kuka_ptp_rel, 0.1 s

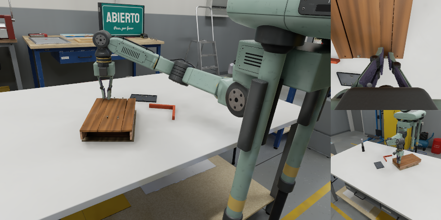R joints 7 86 -65 69 77 -112 -92, 790 253 88, -1 -2 -100, 48 87 -2, 11. Torso joints 566. Base. Camera -174 598 460, 75 -53 -40, -56 -83 5

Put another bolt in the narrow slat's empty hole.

PTP_REL {A1 -0.05, A2 0.17, A3 0.11, A4 -0.09, A5 0.07, A6 -0.14, A7 -0.01}
GRIP(19.5)
